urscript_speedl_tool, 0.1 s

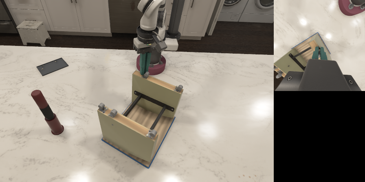R 43 412 505, 0 100 0, 92 0 39, 6. Camera 610, 3 72 69, 100 -4 0

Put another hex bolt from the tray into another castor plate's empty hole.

speedl(in_tool([0.000, 0.000, 0.000, 0.00, 0.00, 0.00]), a=5)
rq_move(189)
